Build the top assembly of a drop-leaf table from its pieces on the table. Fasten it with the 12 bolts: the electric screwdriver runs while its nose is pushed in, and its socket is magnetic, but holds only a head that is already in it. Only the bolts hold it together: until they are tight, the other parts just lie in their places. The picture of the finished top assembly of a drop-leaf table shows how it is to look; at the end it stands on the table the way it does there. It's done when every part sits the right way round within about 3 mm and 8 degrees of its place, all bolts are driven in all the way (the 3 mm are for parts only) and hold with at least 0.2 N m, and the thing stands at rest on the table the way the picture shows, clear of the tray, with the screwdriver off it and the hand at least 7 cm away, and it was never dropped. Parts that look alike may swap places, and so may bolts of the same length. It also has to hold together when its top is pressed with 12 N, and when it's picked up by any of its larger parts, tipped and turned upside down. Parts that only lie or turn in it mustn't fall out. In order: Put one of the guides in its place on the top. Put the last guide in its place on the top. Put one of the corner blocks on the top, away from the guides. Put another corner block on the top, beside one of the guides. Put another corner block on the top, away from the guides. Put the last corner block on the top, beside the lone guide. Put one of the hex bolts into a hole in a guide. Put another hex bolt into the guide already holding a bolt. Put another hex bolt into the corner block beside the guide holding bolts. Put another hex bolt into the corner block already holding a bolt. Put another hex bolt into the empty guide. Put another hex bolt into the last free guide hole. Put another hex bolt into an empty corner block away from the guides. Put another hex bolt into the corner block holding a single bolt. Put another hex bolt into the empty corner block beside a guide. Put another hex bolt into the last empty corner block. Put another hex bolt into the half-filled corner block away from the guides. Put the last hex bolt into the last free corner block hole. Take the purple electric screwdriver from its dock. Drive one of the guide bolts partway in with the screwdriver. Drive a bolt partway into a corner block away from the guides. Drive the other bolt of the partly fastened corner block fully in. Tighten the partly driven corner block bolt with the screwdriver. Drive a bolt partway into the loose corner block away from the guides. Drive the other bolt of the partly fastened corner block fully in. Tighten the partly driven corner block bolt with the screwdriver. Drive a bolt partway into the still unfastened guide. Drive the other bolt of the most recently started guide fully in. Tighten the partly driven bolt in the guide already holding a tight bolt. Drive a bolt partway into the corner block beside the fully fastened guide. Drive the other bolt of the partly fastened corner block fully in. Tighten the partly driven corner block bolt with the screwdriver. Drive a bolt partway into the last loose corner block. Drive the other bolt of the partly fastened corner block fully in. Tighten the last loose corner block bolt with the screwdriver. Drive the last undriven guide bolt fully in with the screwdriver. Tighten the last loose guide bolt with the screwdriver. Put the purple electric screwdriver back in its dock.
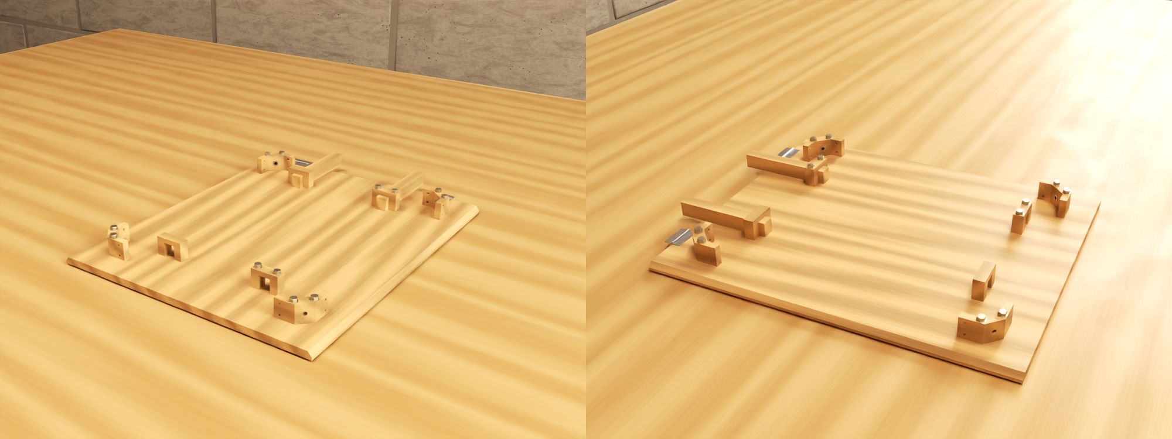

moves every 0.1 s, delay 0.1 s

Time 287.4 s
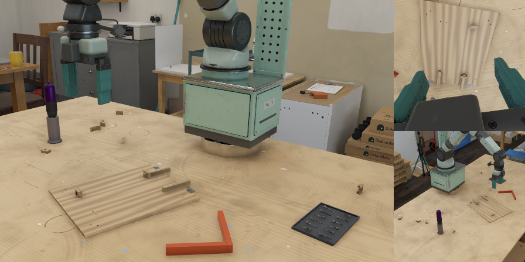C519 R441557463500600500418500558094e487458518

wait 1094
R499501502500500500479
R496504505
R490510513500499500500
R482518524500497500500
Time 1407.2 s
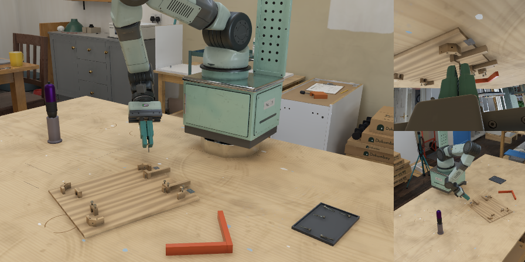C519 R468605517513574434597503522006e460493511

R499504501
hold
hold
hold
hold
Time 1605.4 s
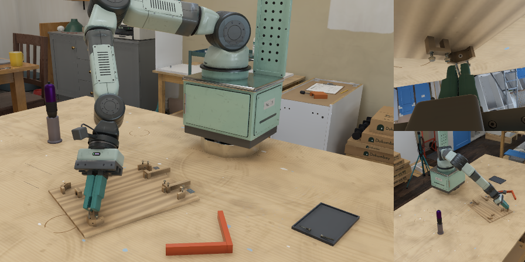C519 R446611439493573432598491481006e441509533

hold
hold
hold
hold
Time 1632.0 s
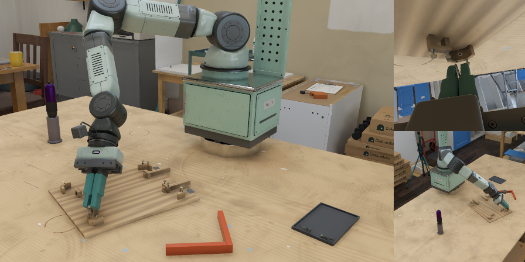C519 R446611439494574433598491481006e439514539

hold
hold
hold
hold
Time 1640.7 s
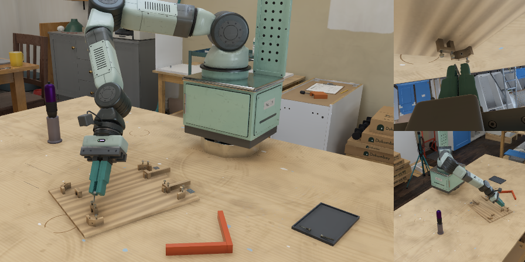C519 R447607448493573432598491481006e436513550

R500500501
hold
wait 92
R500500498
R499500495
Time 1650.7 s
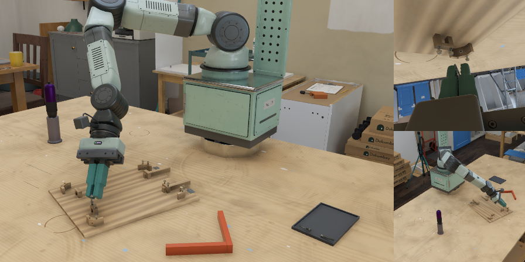C519 R446607443494573432598490481006e437511545

R499509491
R499508497
R499506499
hold
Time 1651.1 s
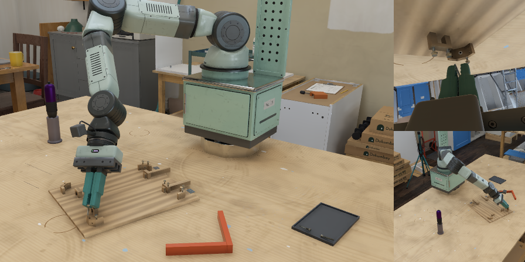C519 R445610439494573432598490481006e438514540

hold
R500500500
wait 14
R499500500499500499500
R499500500499499499500
hold
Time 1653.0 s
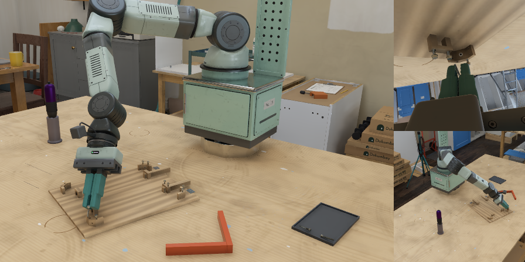C519 R445611439495573432598490481006e438515541

R500500500500499499500
hold
hold
hold
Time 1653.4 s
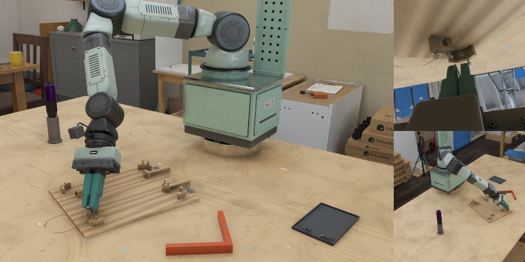C519 R445611439496573432598488482006e438515541

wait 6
R500501500
R500502500
R500502500
R500502500
R500502500
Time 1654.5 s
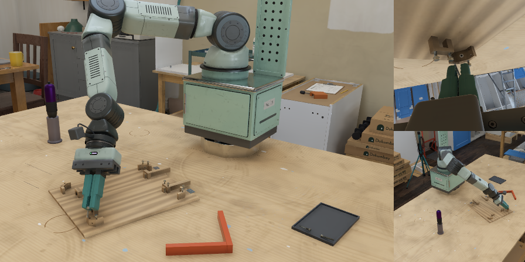C519 R445612439496573432598488482006e438516541

R500502500
R500503500
hold
hold
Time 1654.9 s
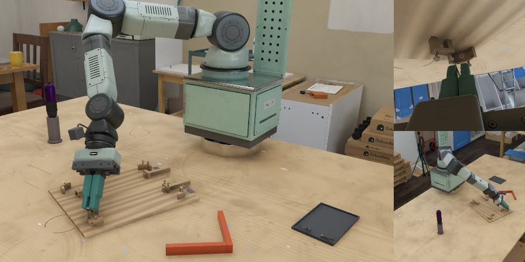C519 R445612439496573431598488482006e438516541

R500502500
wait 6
Re499506503
hold
hold
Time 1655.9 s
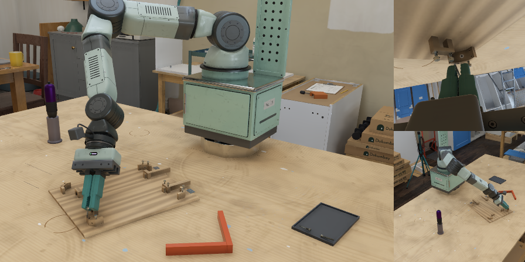C519 R445612439496573431598488482006e437517542

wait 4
R500501500
R500500500
R500498500
R501497500
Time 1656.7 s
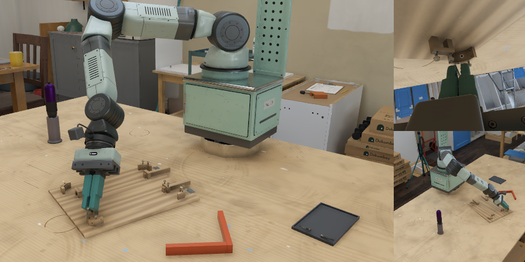C519 R445612439496573431598488482006e437517542

R501498500
hold
hold
hold
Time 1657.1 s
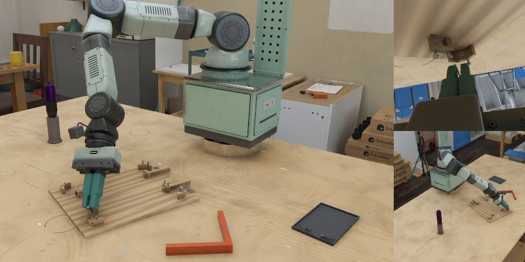C519 R445611439496573432598488482006e437516542

hold
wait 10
R501500500499501501500
R501499500498502501500
hold
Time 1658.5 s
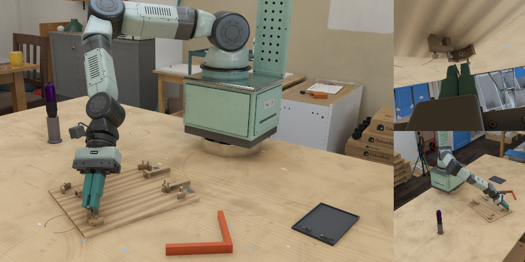C519 R445611439495572431598489482006e437517542

hold
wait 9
R500501500
R500502500
R500502500
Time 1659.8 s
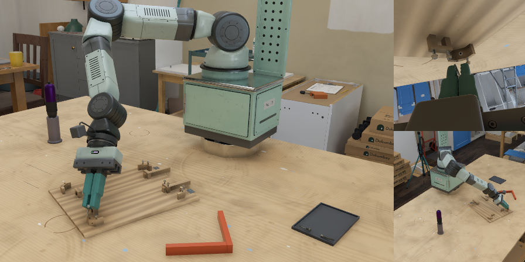C519 R445611439494572430598489481006e437519544

R500502500
R500502500
R500502500
R500502500
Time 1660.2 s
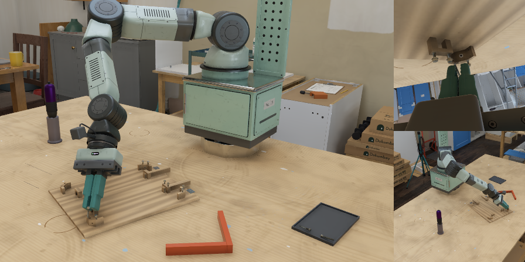C519 R445612439494572430598489481006e437520544

R500503500
hold
hold
hold
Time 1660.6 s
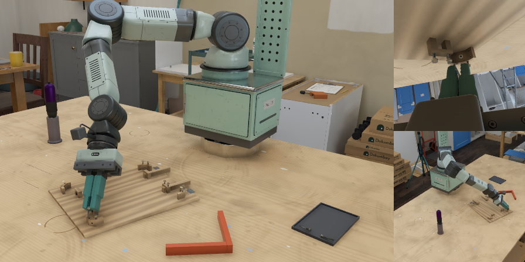C519 R445612439495571430598489481006e436521544

hold
hold
R500502501
hold
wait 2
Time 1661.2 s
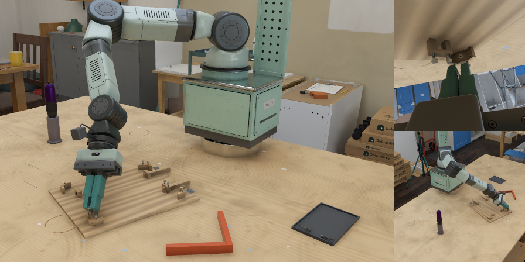C519 R445612439495571430598489481006e436521544

hold
hold
hold
hold
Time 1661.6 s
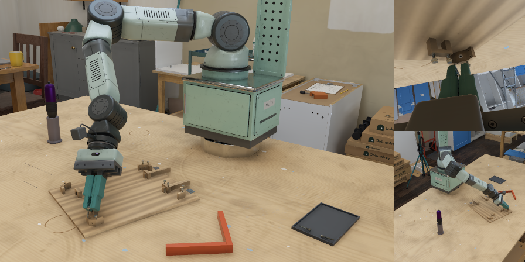C519 R445612439495571430598489481006e436521544

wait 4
R499501500
R499500500
R499499501
R500497501
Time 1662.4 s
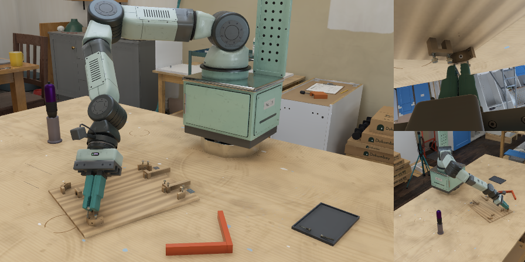C519 R445612439495571430598489481006e437520544

hold
hold
hold
hold
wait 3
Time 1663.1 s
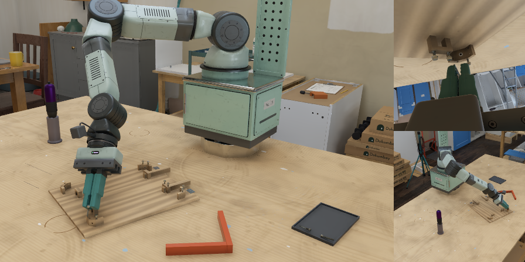C519 R445611439494572430598489481006e437519544

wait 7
R500497500
R500492500
R501490505
R502491514501500501500
R502495520502500501500
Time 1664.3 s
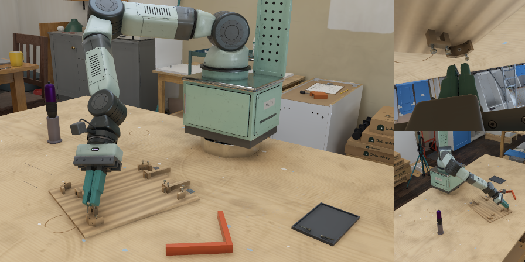C519 R445608440494572430598489481006e437517545

R503498520
R502499515501500500500
R501500510
R500500505
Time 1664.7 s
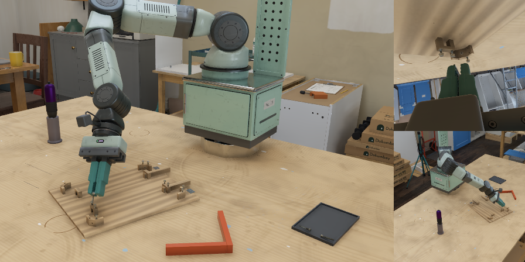C519 R447607447494573432598490481006e436514551

hold
hold
hold
hold
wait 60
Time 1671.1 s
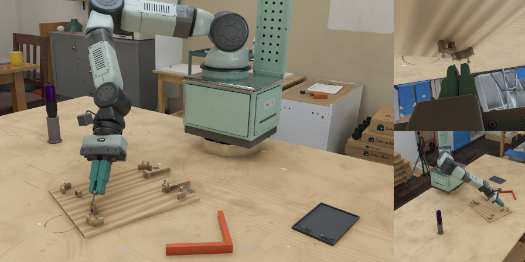C519 R447607449494573432598490481006e436514552

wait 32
R500500497
R499500492
R498500484
R497501477
R498504478
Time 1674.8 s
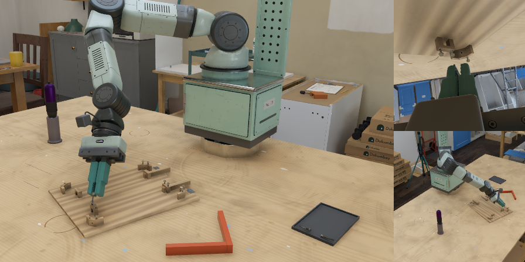C519 R446607446494573432598490480006e436514549

R499508485
R499509494
R499507498
R500504500
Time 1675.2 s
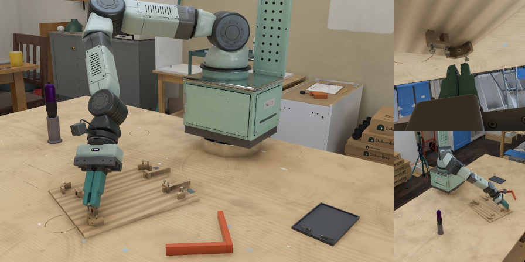C519 R445610439494573432598490481006e437516542

R500503500
hold
hold
hold
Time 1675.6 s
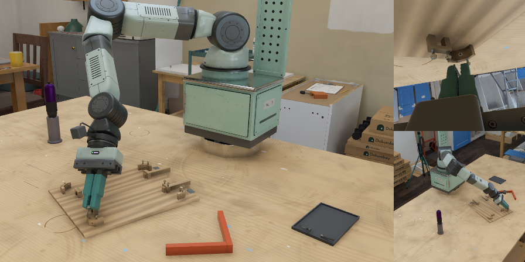C519 R445611439494573432598490481006e437517542

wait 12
R500500501500500501500
R500500501499500502500
hold
R500500500499500501500
hold
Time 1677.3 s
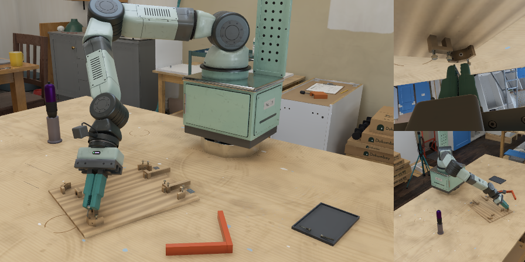C519 R445611439492572431598492481006e437519543

hold
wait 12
R500501500
R500502500
R500503500
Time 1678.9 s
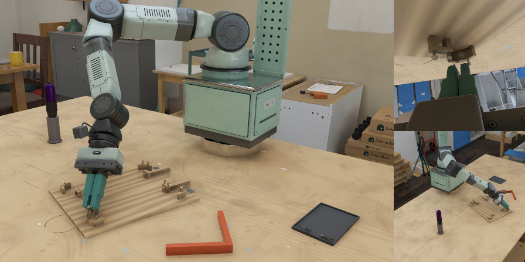C519 R445611439492572431598492481006e437519543

hold
R500502500
R500502500
R500503500
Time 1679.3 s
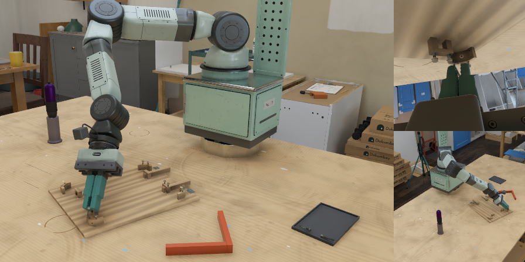C519 R445612439492572431598492481006e437520543

hold
R500502501
hold
hold
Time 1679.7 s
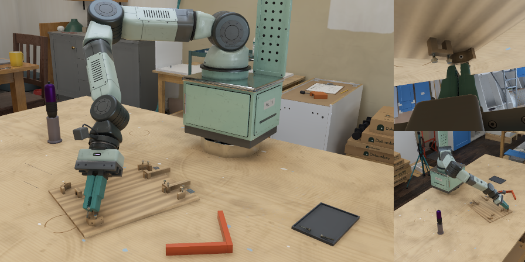C519 R445612439492572431598492481006e437521544

hold
hold
hold
hold
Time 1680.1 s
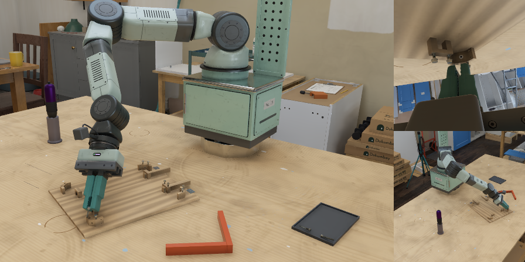C519 R445612439492572431598492481006e437521544

hold
hold
hold
hold
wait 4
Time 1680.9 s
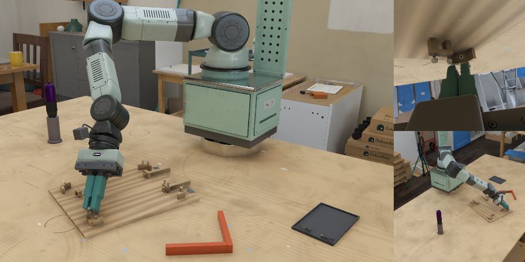C519 R445612439492572431598492481006e437521544

R500500501
R500499501
R500498500
R500497499
hold
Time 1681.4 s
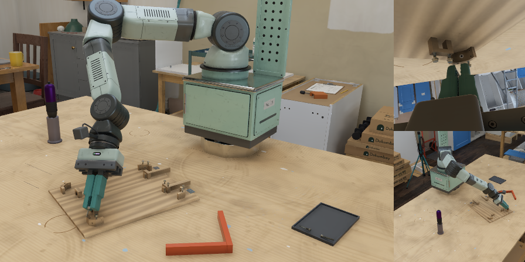C519 R445611439492572431598492481006e437520544

hold
hold
hold
hold
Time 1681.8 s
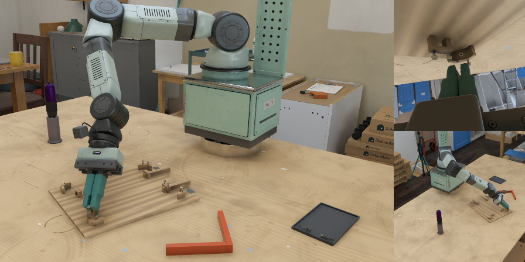C519 R445611439492572431598492481006e437519543

hold
hold
hold
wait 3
R500500501499498499500
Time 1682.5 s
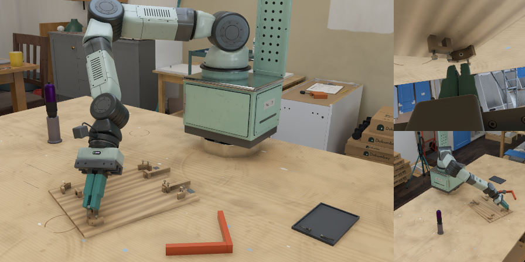C519 R445611439492572431598492481006e437519543

R500500501498496499500
hold
hold
hold
